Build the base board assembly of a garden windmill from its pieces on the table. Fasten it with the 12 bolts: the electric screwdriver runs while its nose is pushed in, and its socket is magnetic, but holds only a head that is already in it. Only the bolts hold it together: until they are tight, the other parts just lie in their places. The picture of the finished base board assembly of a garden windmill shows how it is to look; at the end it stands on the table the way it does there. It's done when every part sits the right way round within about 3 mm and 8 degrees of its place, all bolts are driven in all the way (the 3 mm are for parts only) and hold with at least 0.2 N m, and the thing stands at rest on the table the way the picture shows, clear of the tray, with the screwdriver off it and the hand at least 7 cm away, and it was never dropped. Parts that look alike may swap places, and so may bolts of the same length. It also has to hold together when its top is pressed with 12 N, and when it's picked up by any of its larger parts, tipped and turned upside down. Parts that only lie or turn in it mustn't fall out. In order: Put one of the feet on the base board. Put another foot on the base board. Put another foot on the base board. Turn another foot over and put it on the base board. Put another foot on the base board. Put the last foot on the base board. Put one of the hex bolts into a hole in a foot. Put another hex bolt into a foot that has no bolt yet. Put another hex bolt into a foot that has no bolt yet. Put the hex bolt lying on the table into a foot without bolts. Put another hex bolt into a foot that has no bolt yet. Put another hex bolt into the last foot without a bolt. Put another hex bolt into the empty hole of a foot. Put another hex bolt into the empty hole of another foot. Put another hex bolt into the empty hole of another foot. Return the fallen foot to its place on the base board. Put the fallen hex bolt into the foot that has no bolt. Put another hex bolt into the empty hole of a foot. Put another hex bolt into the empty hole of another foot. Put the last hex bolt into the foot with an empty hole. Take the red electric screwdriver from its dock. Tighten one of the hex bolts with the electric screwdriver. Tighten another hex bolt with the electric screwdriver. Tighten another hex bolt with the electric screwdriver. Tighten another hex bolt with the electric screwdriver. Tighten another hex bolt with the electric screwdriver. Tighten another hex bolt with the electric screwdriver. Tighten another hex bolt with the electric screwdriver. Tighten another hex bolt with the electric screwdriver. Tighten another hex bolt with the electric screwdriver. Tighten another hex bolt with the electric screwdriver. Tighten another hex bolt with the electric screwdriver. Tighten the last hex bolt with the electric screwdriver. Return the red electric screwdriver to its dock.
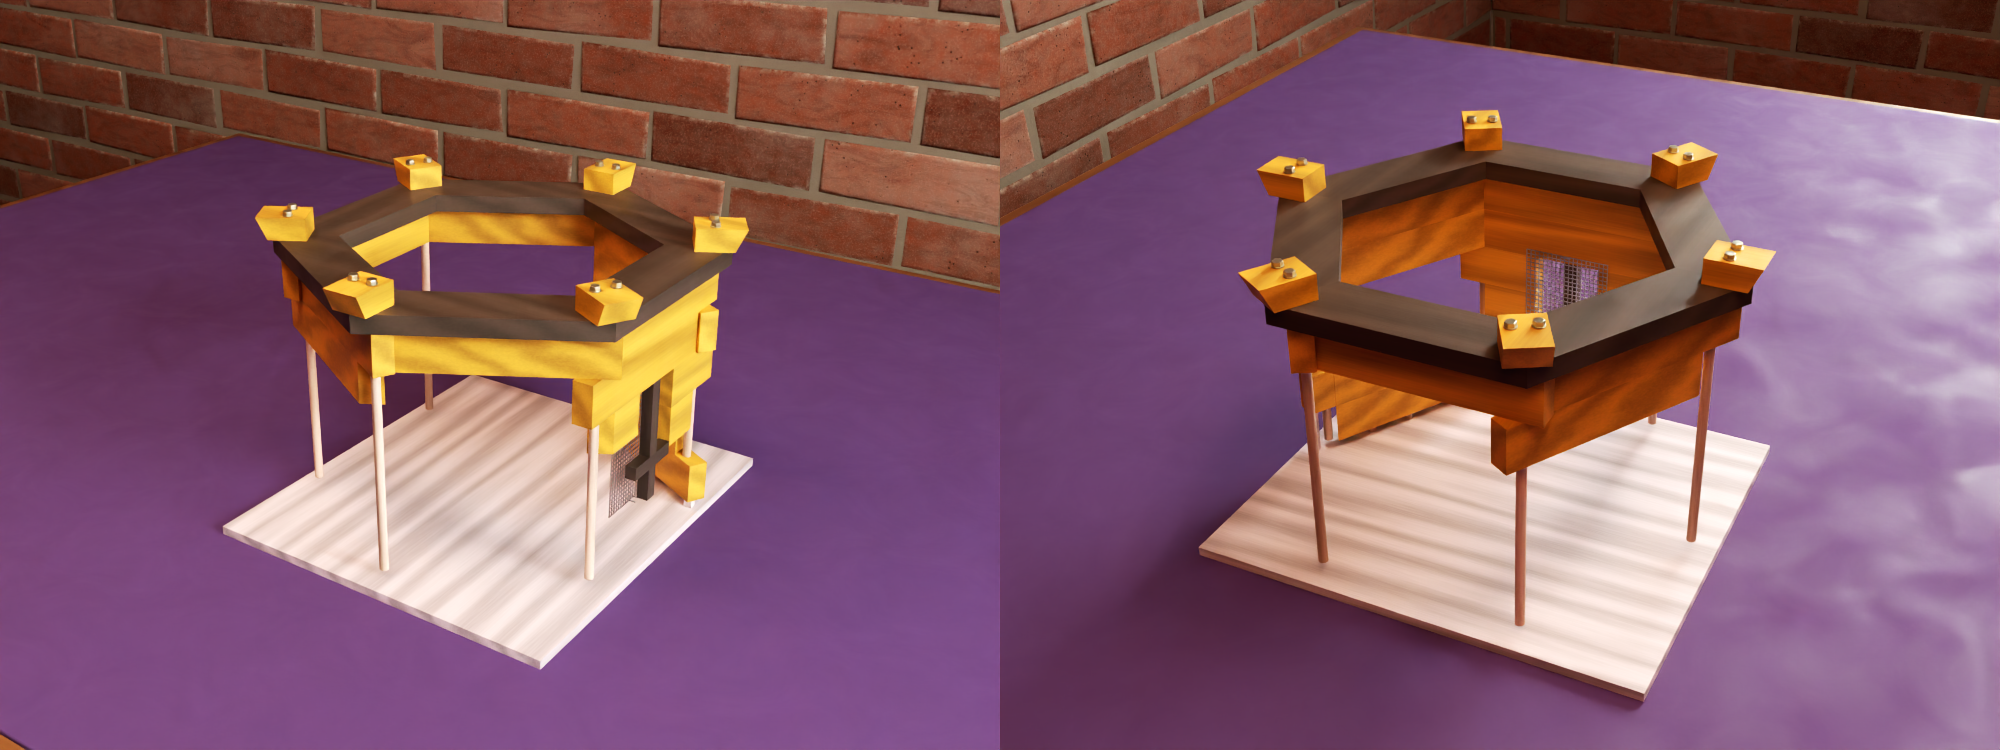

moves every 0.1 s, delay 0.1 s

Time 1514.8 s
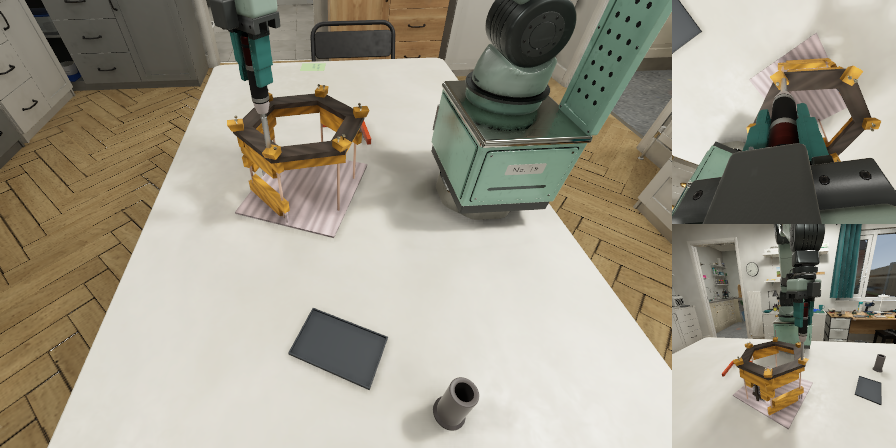C546 R468563395500600500425500566030e539475422

hold
R501505500
hold
hold
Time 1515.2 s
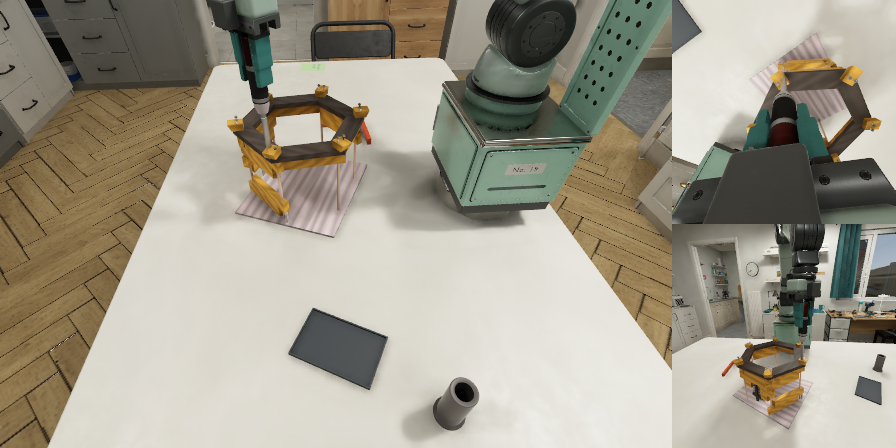C546 R468563395500600500425500566030e539475422

R500505500
hold
hold
hold
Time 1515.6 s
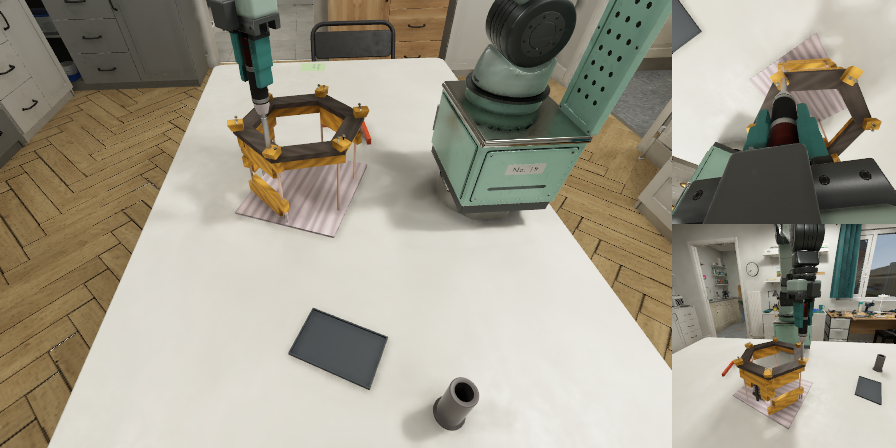C546 R468564395500600500425500566030e539475422

hold
hold
R501505500
hold
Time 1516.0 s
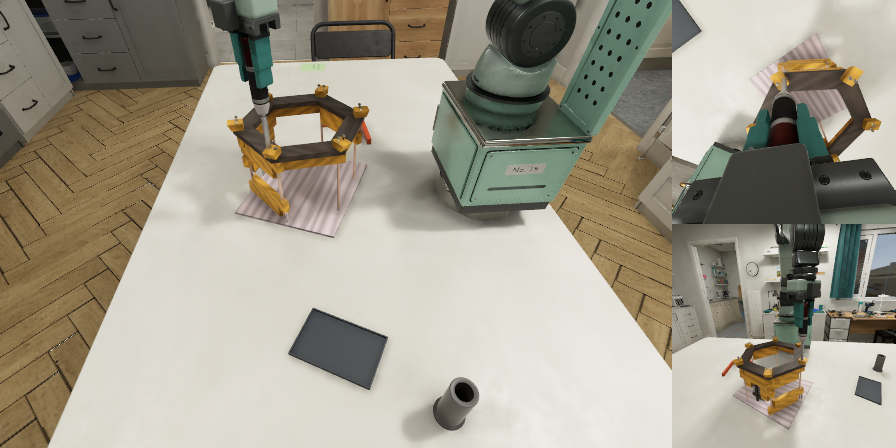C546 R468564395500600500425500566030e539475422

hold
R500505500
hold
hold
Re501500494
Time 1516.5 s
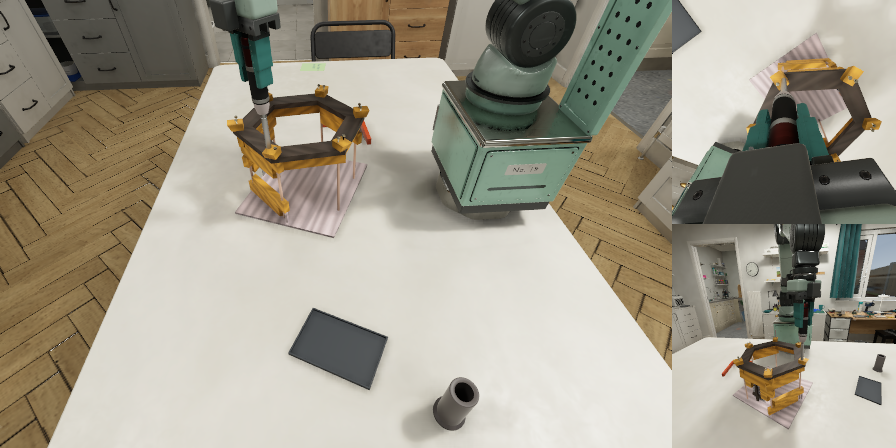C546 R468564395500600500425500566030e539475422

hold
hold
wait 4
R500504500
R500501500
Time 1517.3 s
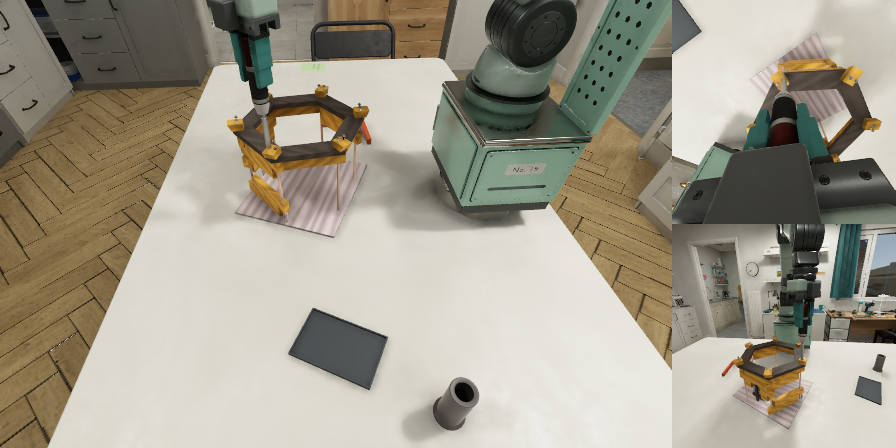C546 R468564395500600500425500566030e539475421

R500500500499499500500
R500499499500498500500
R500499499500497501500
R500499499
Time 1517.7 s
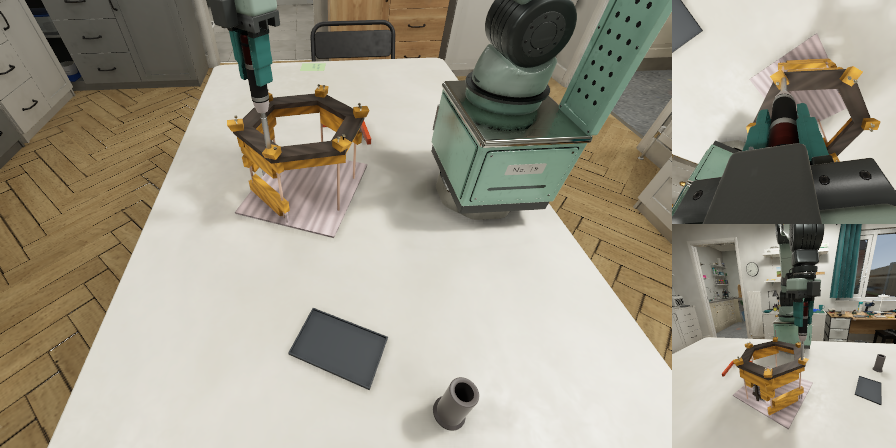C546 R468563395500600500424500565030e539475421

R500498499499498500500
R500497499
R500496499
hold
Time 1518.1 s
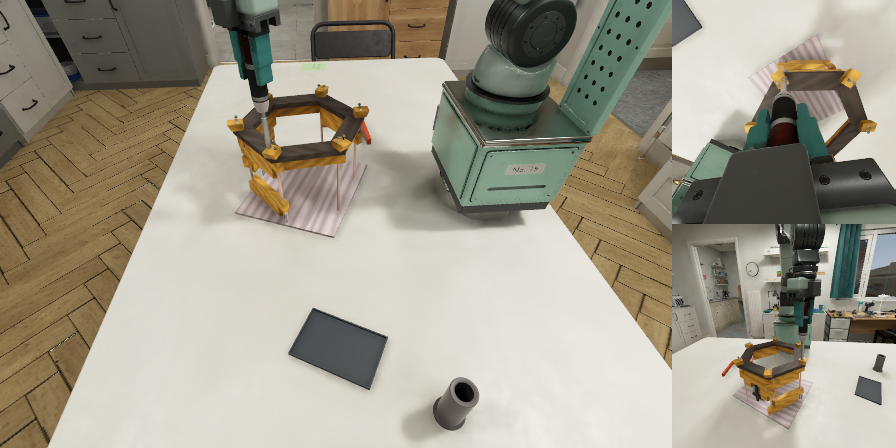C546 R468563395500600500422500563030e539475421

hold
hold
hold
hold
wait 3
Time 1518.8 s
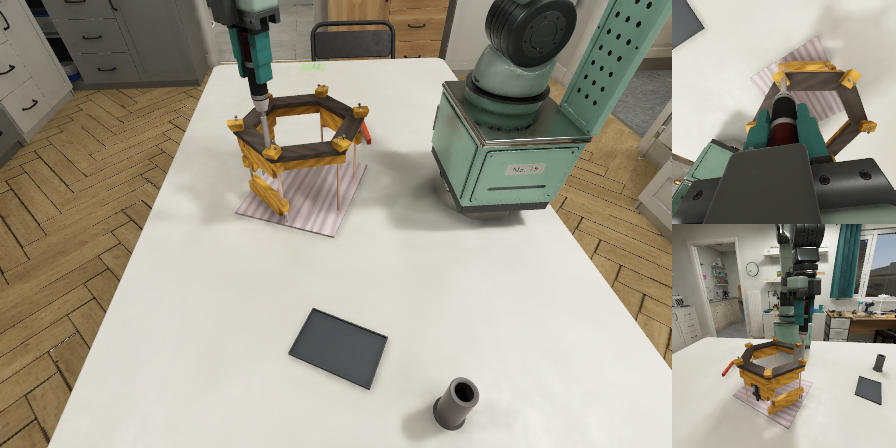C546 R468562395500600499422501563030e540474421

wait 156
R499496501
R499490501
R494486507
R486486516500502500500
R479489524500503500500
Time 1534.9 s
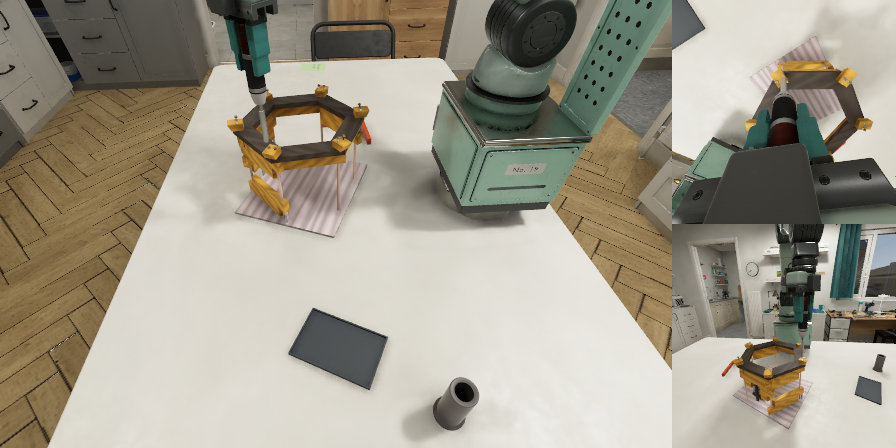C546 R467558396500600499422501563030e540474422

R474492530500502500500
R473497531500502500500
R475500530
R479503525
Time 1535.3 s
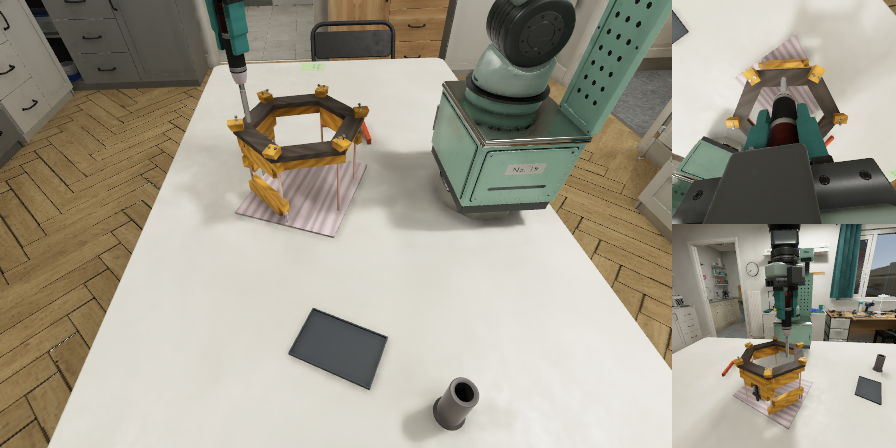C546 R456555408500600499425501566030e534478425

R482506522
R487508514
R492508507
R496505503
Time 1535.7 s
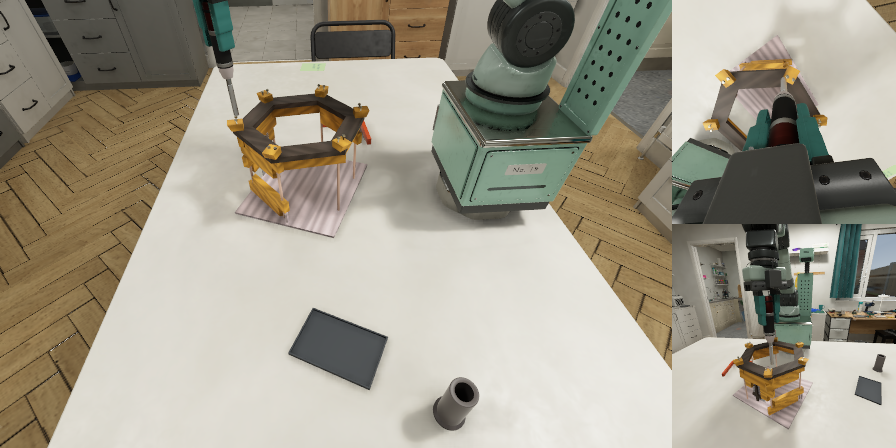C546 R449558418500600499425501566030e528483429

R499501501
R500500500
hold
hold
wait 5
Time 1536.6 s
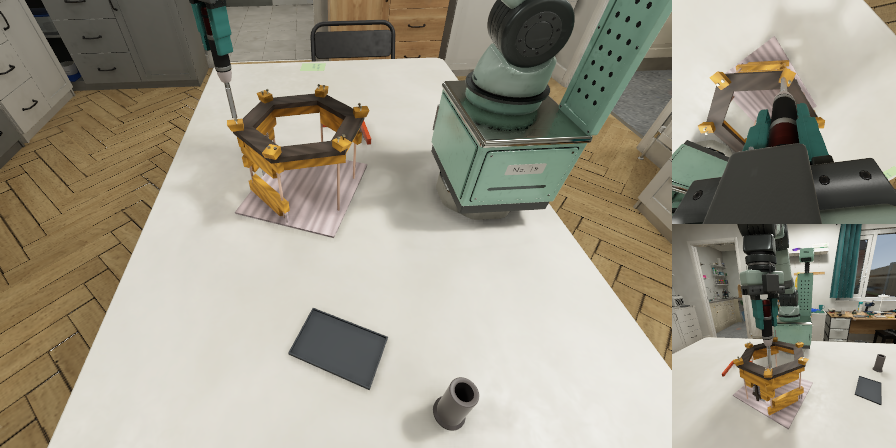C546 R448559418500600499425501566030e527484429

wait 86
R500500500
R501501501
R501501501
R500500500
R500500500
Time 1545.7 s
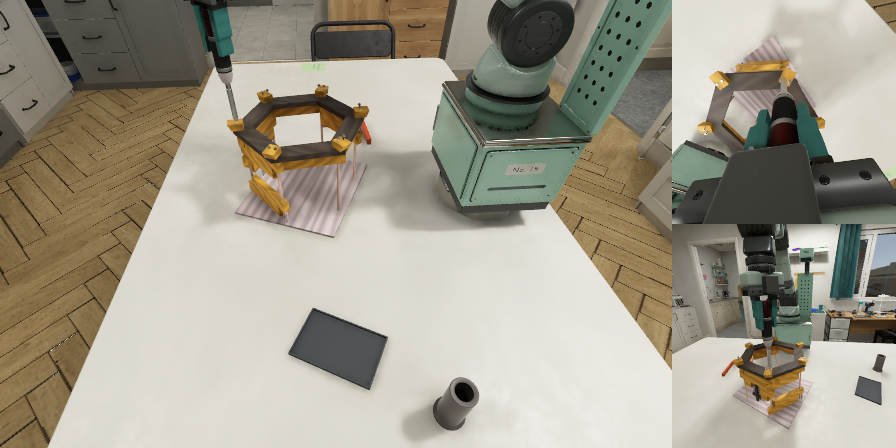C546 R448560419500600499425501566030e527484429

R500501500
hold
hold
R500500499
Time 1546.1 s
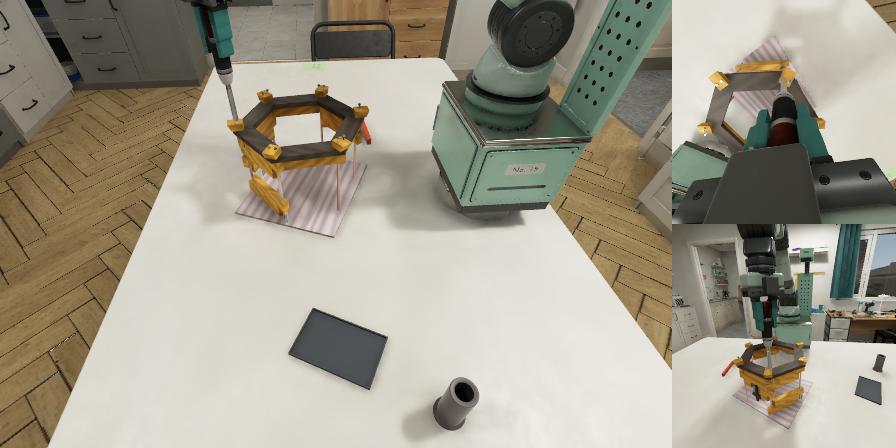C546 R448560419500600499425501566030e527484429

hold
hold
R500500500
hold
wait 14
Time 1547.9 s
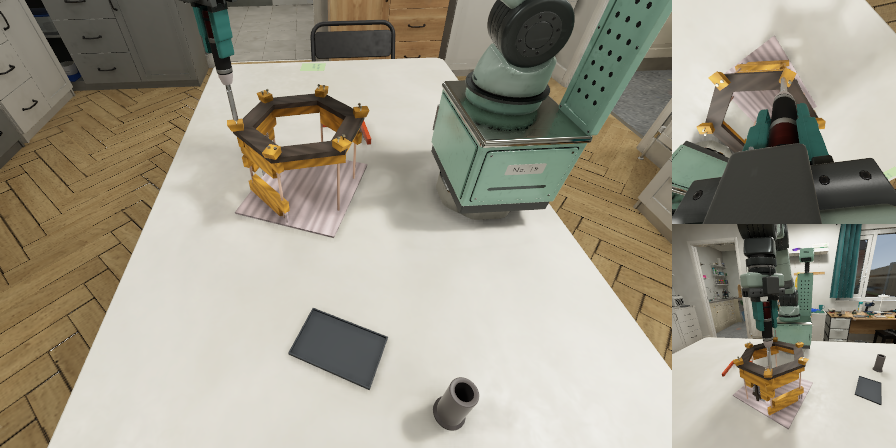C546 R448561419500600499425501566030e527484429

hold
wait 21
R500501500
R500503500
R500504500
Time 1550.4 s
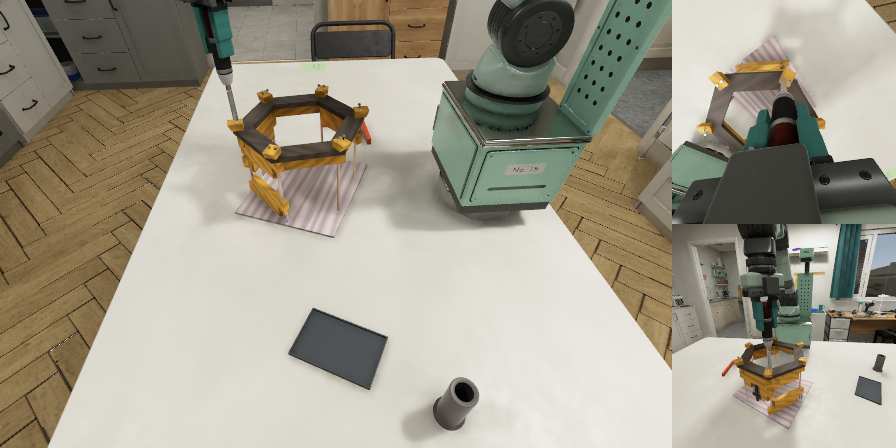C546 R448561419500600499425501566030e527484429

R500504499
R500504499
R500505500
hold
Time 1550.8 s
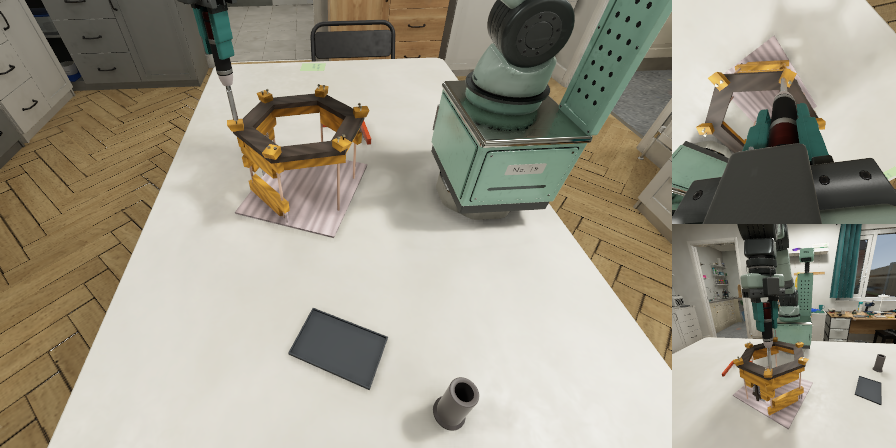C546 R448561418500600500425500566030e526484429

R500504500500501500500
hold
R500504500
R500505500
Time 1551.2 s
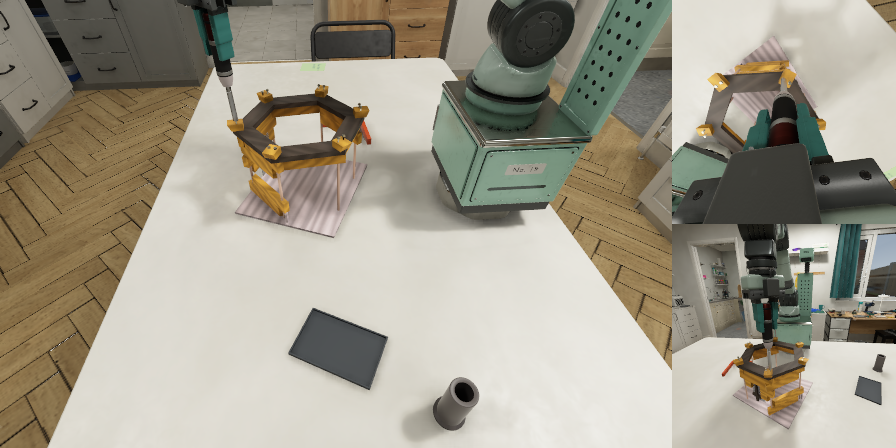C546 R448562418500600500425500566030e526484429

hold
hold
R500505500
hold
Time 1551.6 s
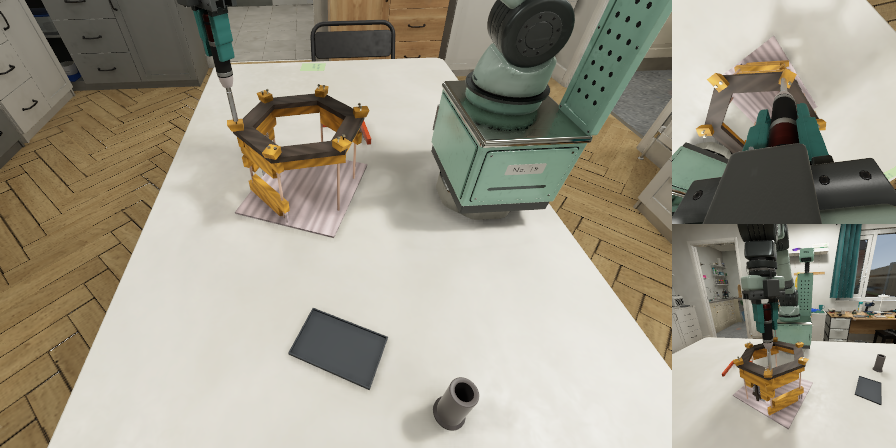C546 R448562418500600500425500566030e526484429

hold
R500505500
hold
hold
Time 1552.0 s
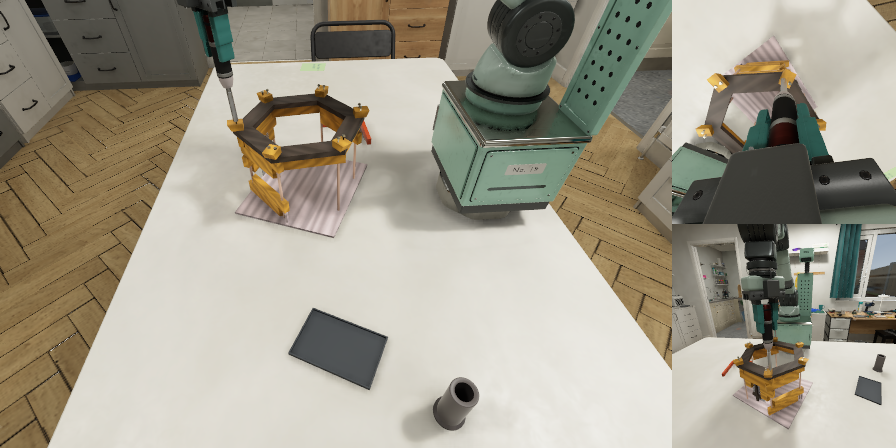C546 R448562418500600500425500566030e526484429

R500505500
hold
hold
R500505500
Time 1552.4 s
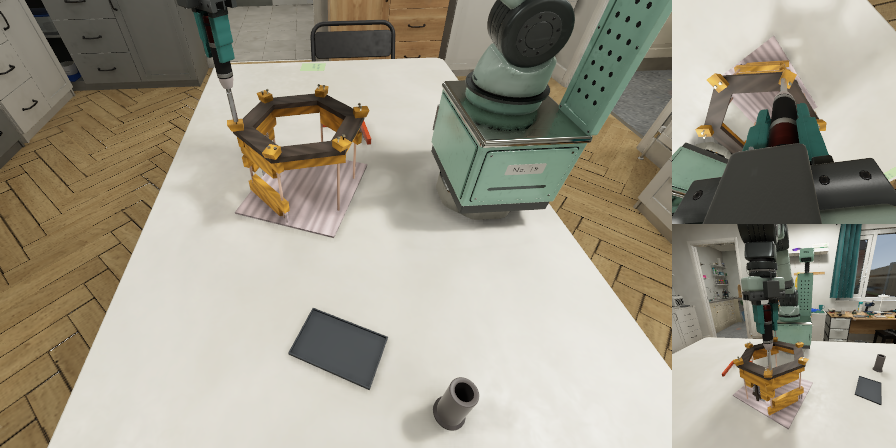C546 R448562418500600500425500566030e526485429

hold
hold
R500505500
hold
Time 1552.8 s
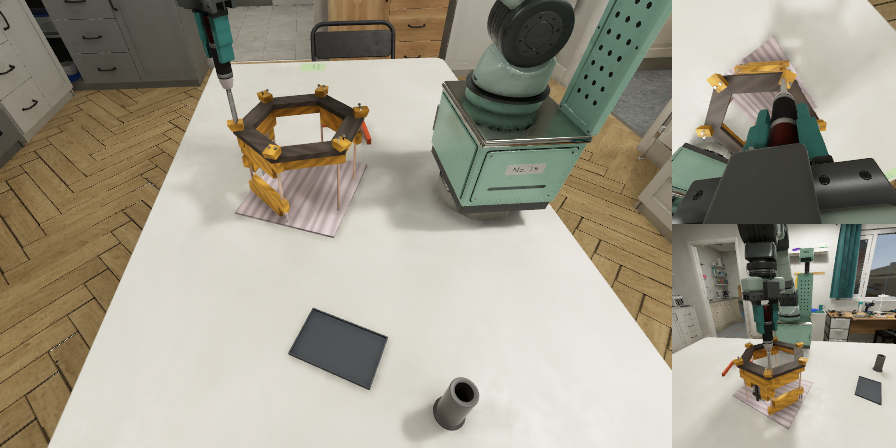C546 R448563418500600500425500566030e526485429

hold
R500505500
hold
R500506500
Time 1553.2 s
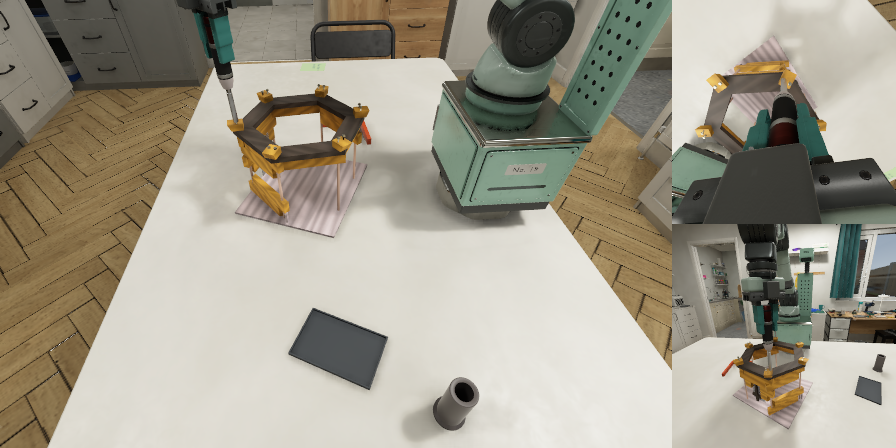C546 R448563418500600500425500566030e526485429

hold
hold
hold
hold
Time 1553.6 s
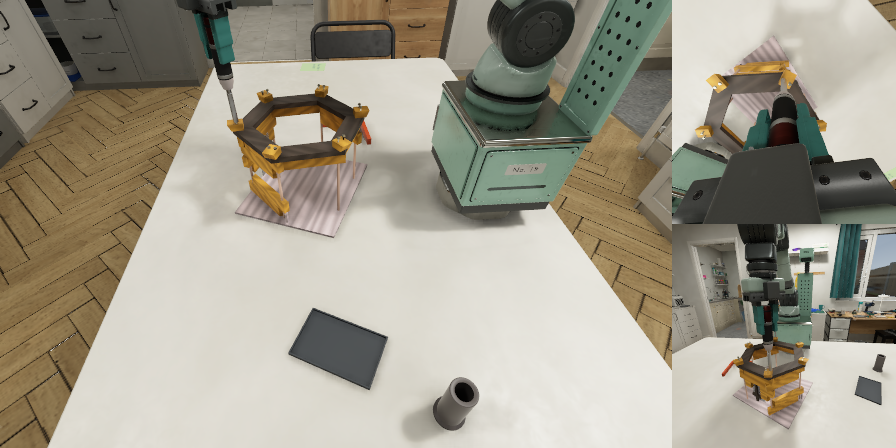C546 R448563418500600500425500566030e526485429

hold
hold
hold
R501505500
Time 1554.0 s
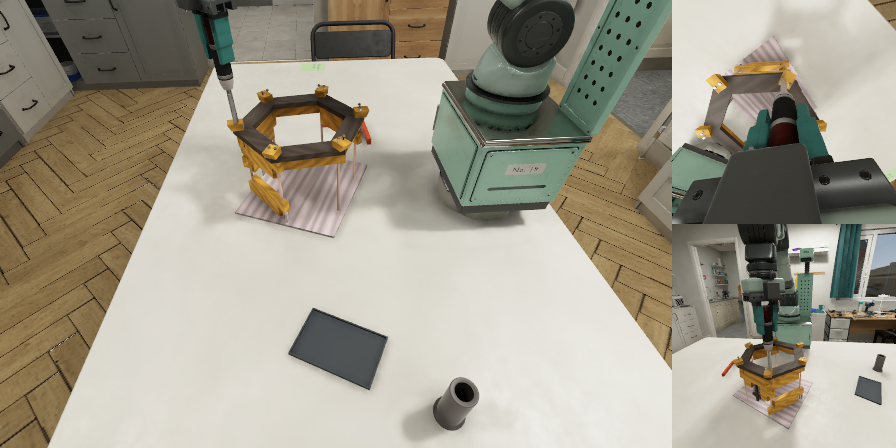C546 R448563418500600500425500566030e526485429

hold
R500505500
hold
hold
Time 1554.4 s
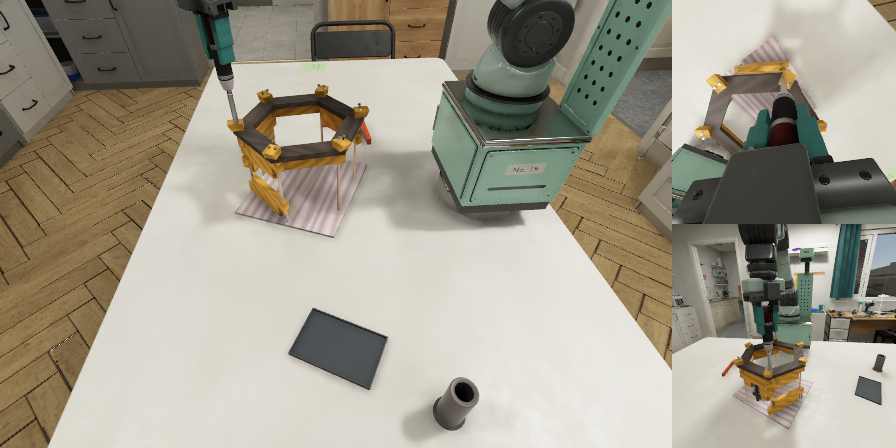C546 R448563418500600500425500566030e526485429

R500505500
hold
hold
R500505500
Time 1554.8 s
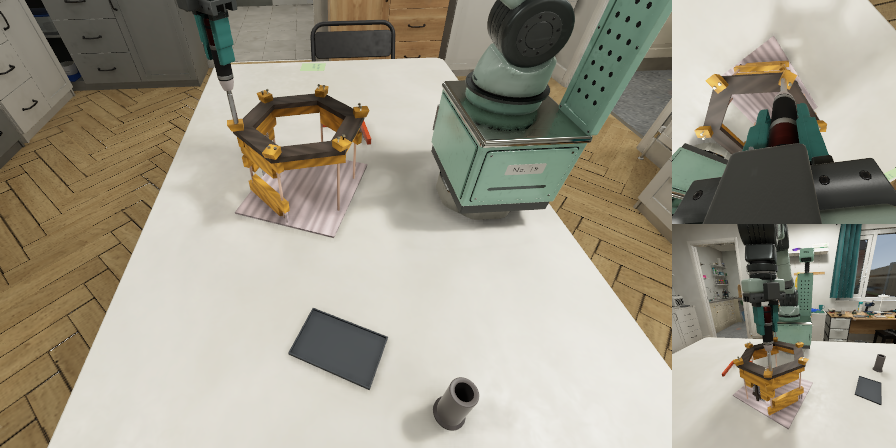C546 R448563418500600500425500566030e526485429

hold
hold
R501505500
hold
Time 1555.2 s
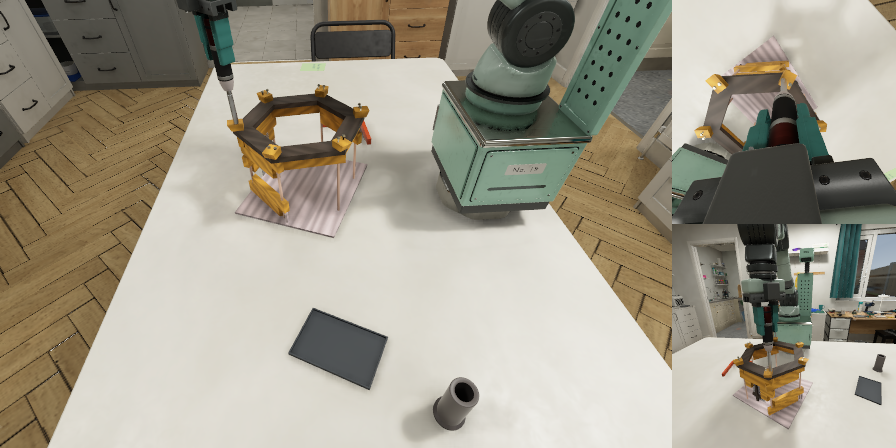C546 R448563418500600500425500566030e526485429

R500505500
hold
hold
hold
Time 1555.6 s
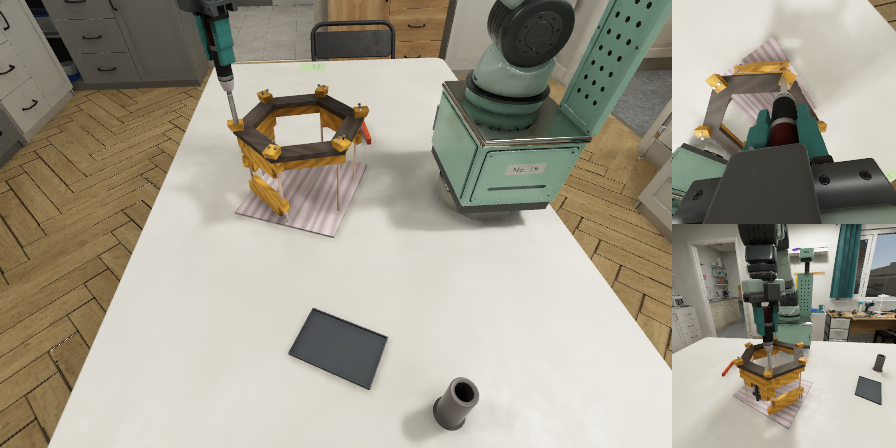C546 R448564418500600500425500566030e526485429

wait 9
R500504501
R500502501
R500500500500499500500
R500500500500498500500
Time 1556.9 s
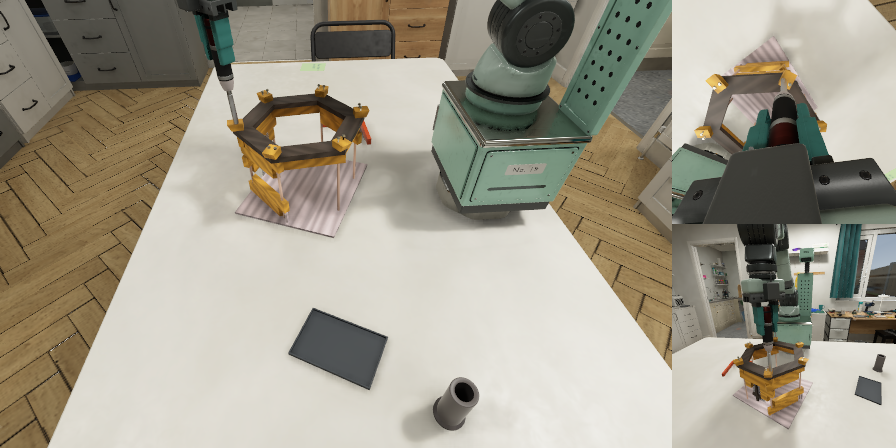C546 R448563418500600500425500566030e526485429

R500500500500497500500
R500499500
R500498500500498500500
R500497500
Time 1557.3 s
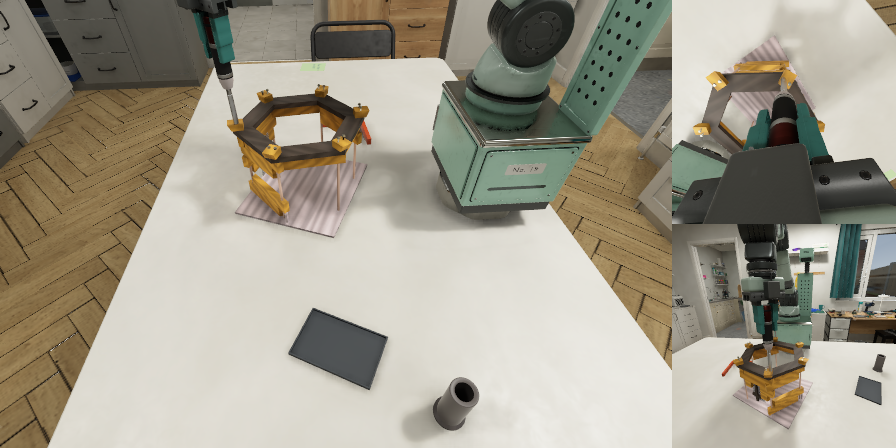C546 R448563418500600500423500564030e526485429

R500496500
hold
hold
hold
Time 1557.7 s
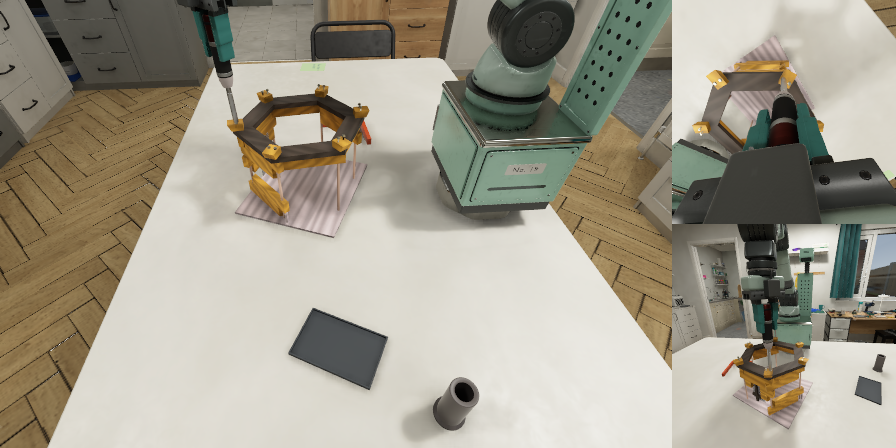C546 R448562418500600500422500563030e526484429

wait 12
R500498500
R500494500
R499491501
R499492505500502500500
R499495509500504500500
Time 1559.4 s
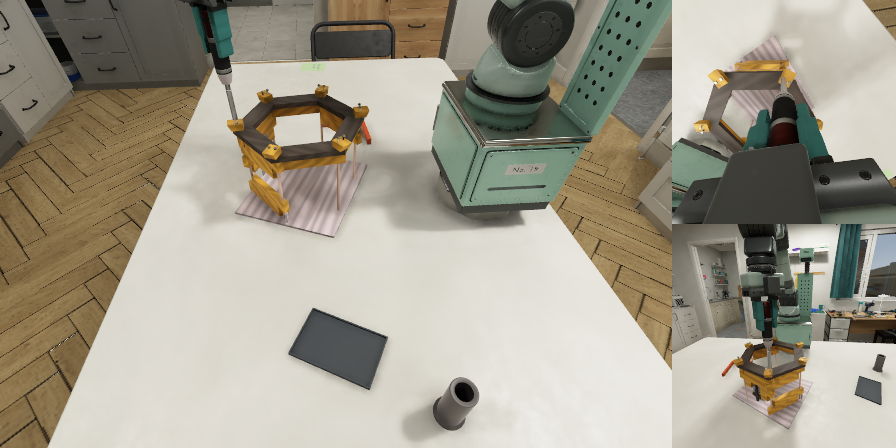C546 R447560419500600500422500563030e526484429

R499499508500504501500
R499502505
R500501503500500500500
hold
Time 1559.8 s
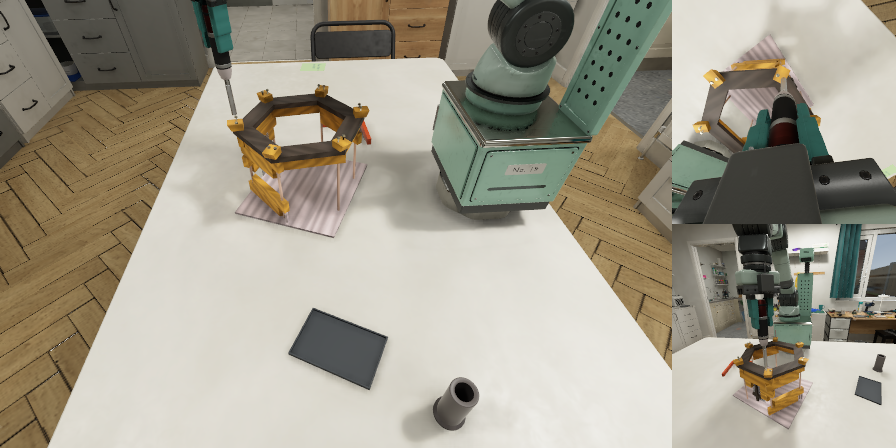C546 R447559422499600500425500567030e527484430

R500499500
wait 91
R501500499
R501502499
hold
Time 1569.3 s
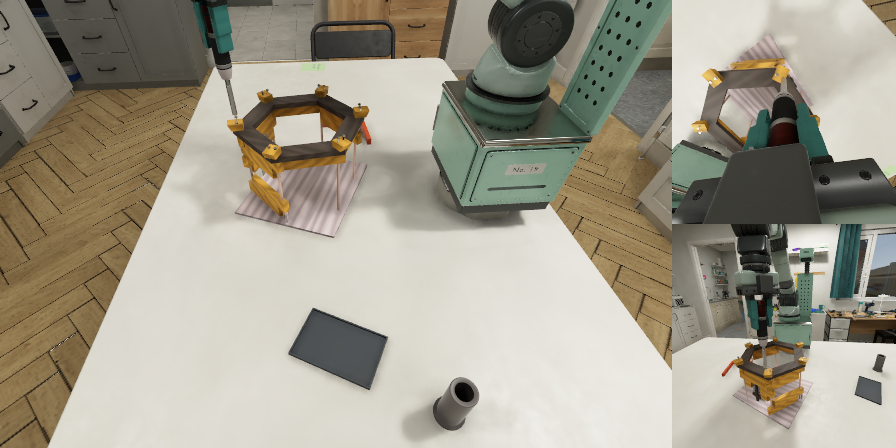C546 R447560422500600500425500566030e527484430

R500500500
R500500500
hold
R500500501
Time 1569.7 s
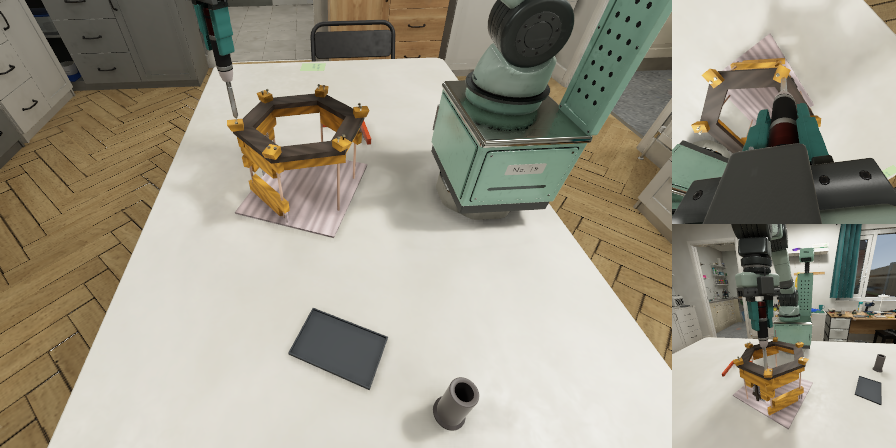C546 R447560422500600500425500566030e527484430

R500501501
R500501500
R500499500
hold
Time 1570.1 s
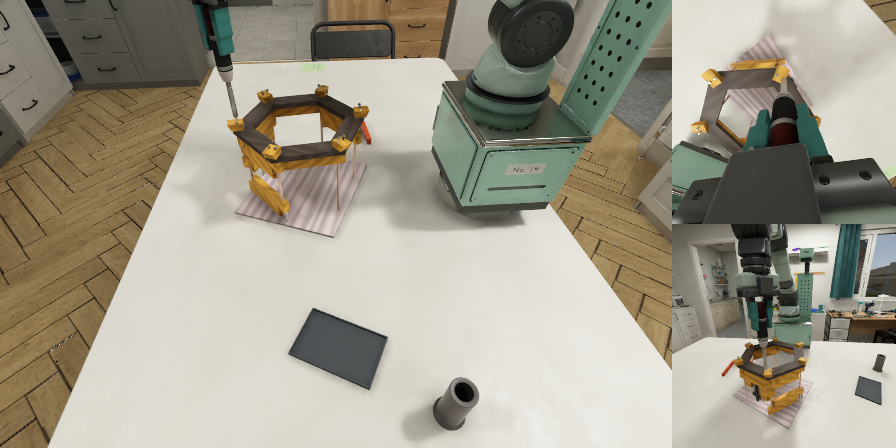C546 R447561422499600500425500566030e527484430

hold
hold
hold
hold
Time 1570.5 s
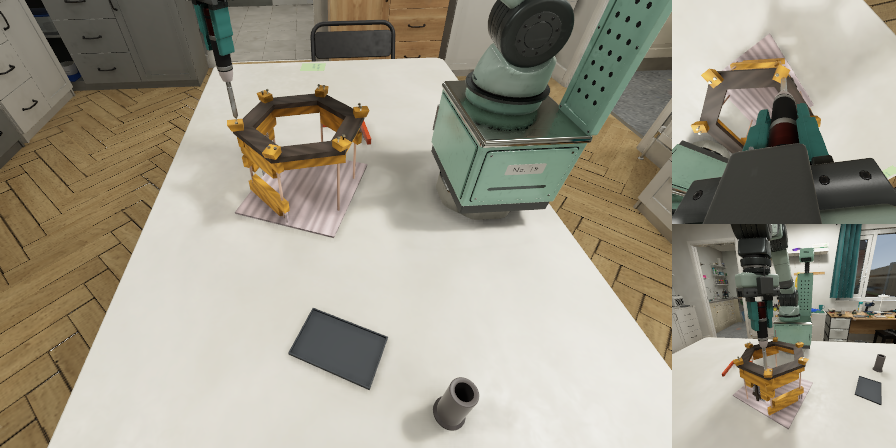C546 R447560422500600500425500566030e527484430

hold
hold
hold
hold
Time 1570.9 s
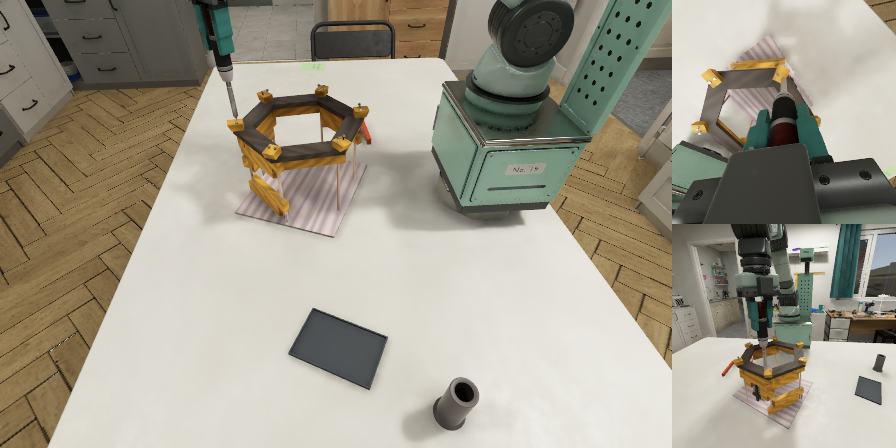C546 R447560422500600500425500566030e527484430

hold
hold
hold
hold
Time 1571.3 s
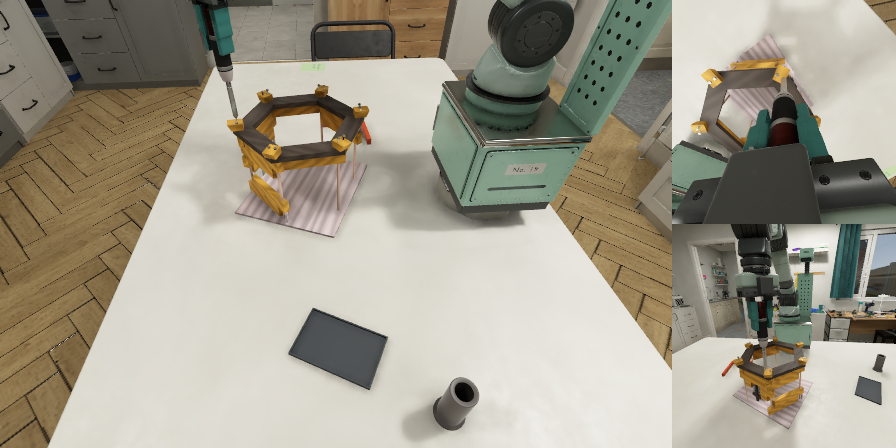C546 R447560422500600500425500566030e527484430

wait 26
R500502500
R500504499
R500506500
R500506500
